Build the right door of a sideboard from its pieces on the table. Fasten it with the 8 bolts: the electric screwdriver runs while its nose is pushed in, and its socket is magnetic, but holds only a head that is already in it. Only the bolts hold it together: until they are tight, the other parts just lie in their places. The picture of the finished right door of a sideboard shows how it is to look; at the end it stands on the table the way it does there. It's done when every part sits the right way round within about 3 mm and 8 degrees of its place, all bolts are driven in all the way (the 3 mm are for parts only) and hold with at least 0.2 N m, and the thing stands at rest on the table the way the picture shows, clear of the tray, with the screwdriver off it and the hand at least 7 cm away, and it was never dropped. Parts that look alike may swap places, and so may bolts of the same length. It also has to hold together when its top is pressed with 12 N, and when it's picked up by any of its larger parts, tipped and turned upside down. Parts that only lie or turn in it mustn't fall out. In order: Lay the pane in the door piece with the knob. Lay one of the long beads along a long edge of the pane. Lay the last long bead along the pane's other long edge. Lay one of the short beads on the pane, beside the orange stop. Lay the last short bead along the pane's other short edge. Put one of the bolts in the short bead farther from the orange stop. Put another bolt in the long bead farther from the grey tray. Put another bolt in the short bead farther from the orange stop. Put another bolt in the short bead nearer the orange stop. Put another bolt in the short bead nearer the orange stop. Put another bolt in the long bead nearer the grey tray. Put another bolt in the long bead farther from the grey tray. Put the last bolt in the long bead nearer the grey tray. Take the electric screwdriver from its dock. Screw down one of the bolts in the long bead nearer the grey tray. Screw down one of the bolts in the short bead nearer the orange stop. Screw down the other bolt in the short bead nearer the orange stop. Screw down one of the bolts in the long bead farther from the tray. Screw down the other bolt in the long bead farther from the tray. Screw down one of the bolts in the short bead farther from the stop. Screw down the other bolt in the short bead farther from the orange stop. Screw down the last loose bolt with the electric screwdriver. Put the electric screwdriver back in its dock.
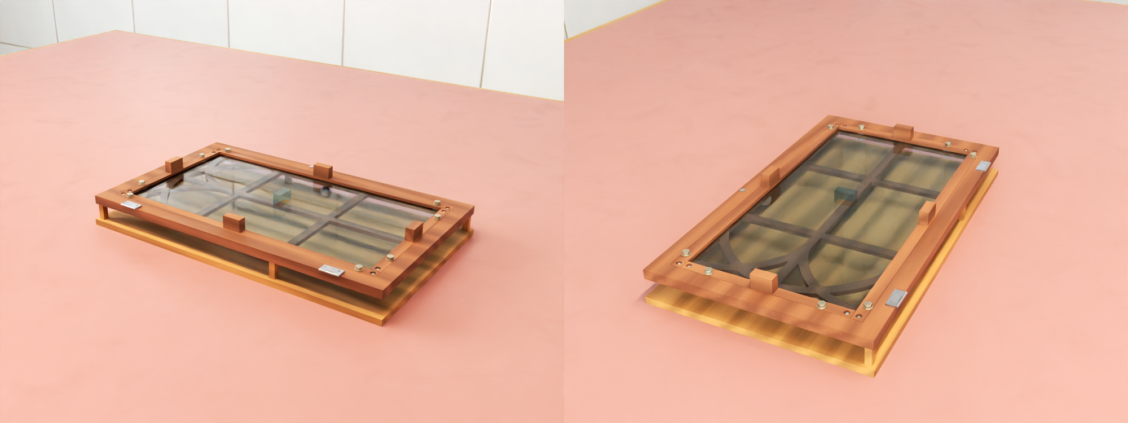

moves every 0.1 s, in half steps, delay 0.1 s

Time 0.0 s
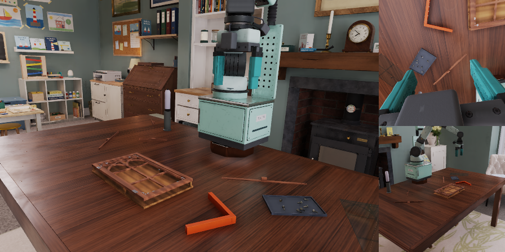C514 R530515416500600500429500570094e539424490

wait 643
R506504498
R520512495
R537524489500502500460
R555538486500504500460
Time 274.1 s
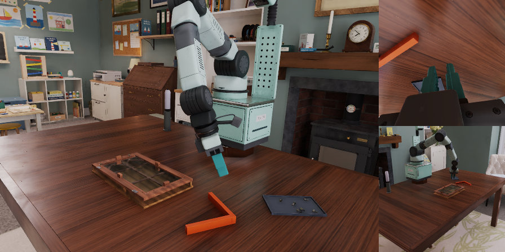C514 R531581432536593503496498600018e498458473

R575500483497468518500
R577502480495466518500
R577502480493466519500
R579504480491466519500
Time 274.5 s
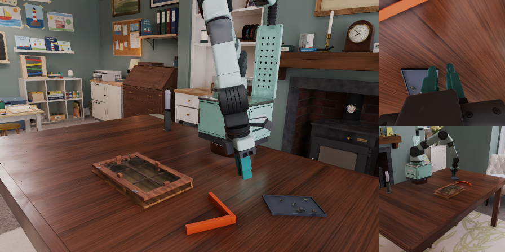C514 R544582428524597507476498597018e518455464

R575502481491468519500
R579502478491468519500
R584504476489468517500
R590514475491472515500
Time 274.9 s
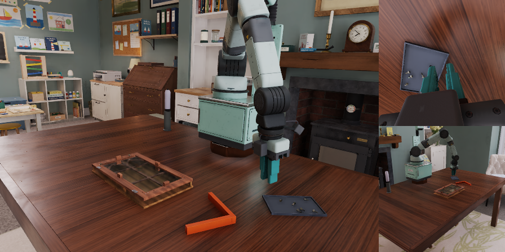C514 R563582424507600505451499587018e540454460

R582524476493480511500
R567534483494486506500
R543542489
R524544494
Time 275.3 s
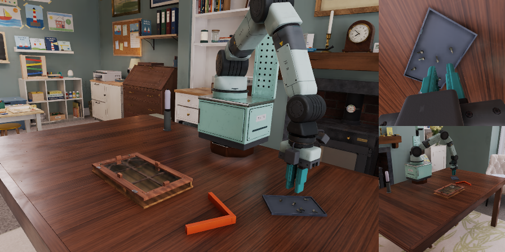C514 R579588419500600501439499579018e559459458

R508536497
R502524500
hold
R500502500
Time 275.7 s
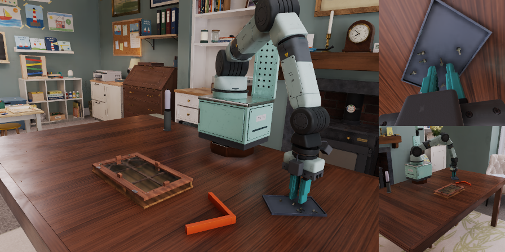C514 R581595419500600501439500579018e563465456

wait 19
R500500500500500500493
R498502500
R498504502
R498508502500498500500
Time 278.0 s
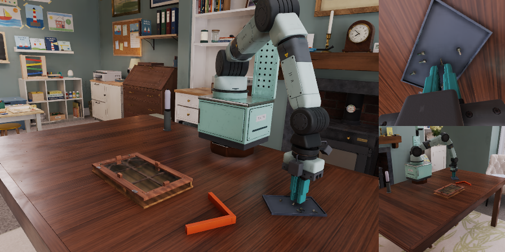C514 R581595419500600500439500579011e563465456

R500510502
R500510500
R500506500
R500504500
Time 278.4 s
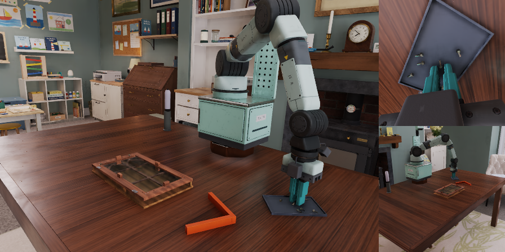C514 R581596419500600500439500579011e563467455

R500504500500500500489
hold
hold
hold
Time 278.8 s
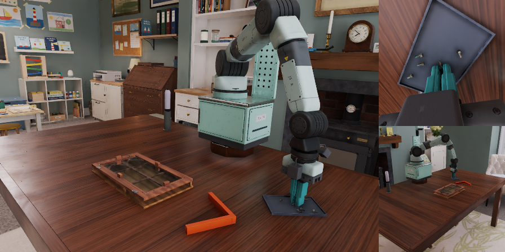C514 R581597419500600500439500579006e563467455

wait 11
R498494500e492496501
R498478500
R494456502
R480438507502496498500
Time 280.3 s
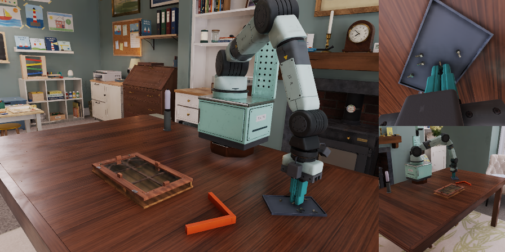C514 R580595419500600500439500579006e562466455

R457434515506490494500
R432446525509484489500
R412464530513478487500
R400478533515472485500
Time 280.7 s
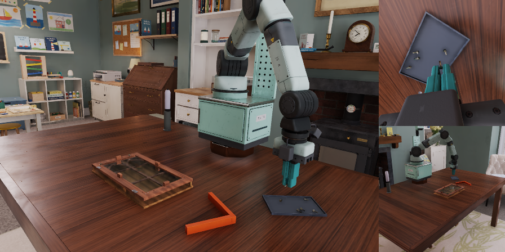C514 R572583422504600503434500575006e551455459

R398488533519468485500
R396494534519468485500e379518515
R400496533519468487500
R398496531521468488500
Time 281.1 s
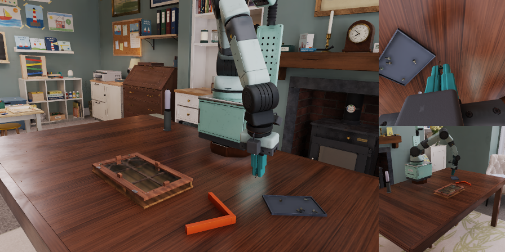C514 R551579429513598517419500559006e525455462

R400494529521468488500
R400494531523470490500
R400494533524470492500e443530512
R400494531524468494500
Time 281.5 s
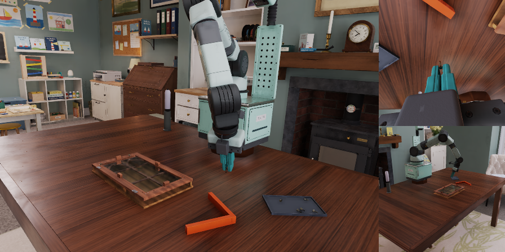C514 R530578436515592535408501539006e508461465

R402496531524468494500
R400496531524468496500
R400496531524468496500
R402494529524468498500
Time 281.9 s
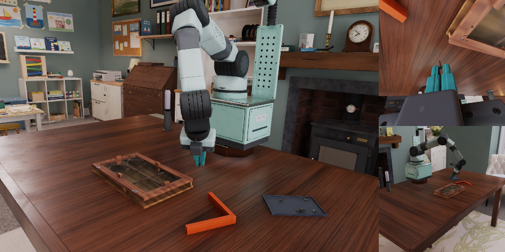C514 R509577443509584553401501516006e500467467

R402494531524468500500
R404496533522468502500
R400496533522468504500
R402496533524468504500e486528499
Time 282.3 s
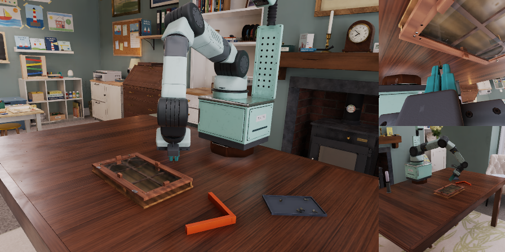C514 R488576449496574567400501493006e496474466

R402494533525468506500
R402494533523468506500
R404494531523468508500
R406496533523468510500
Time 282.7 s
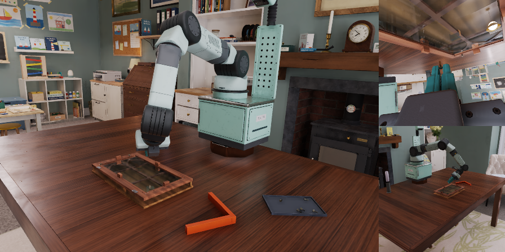C514 R467575456478562576404501471006e494479466

R406498533521468511500
R404500533519470511500
R404504535517474511500
R410510535511480507500e475522514
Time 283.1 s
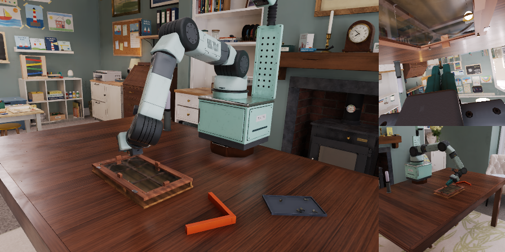C514 R447574464457547577413501451006e492483466

R420520532506486506500
R445534520
R465542513
R482538505500498500500
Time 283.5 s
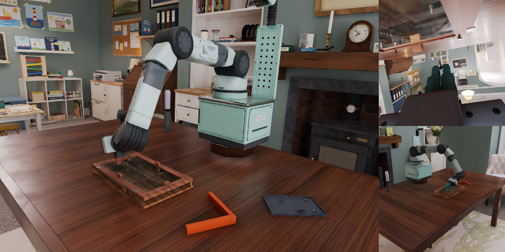C514 R431578470448540575418501443006e487489468

R496528500
R502514498
hold
hold
